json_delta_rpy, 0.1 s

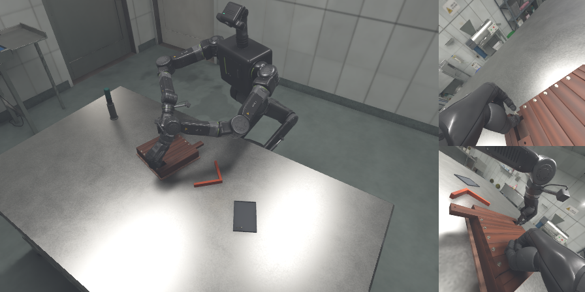R 572 74 37, 22 28 -93, 60 71 36, 0, tips 34 68 98, 21 43 63, 5 40 64, -10 38 59, -22 37 55. L 720 221 57, 0 0 -100, -100 -9 0, 4, tips 15 -33 125, 16 -58 126, 6 -45 69, -10 -42 61, -22 -40 56. Base. Camera 1043 1152 1059, -43 -59 -68, -81 59 1

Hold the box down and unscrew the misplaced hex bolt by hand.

{"left": {"grip": 0.00, "thumb": {"thumb_x": -3.2, "thumb_y": -2.2, "thumb_z": 0.0}, "index": {"index_x": 3.1, "index_y": 2.4, "index_z": 0.0}}}
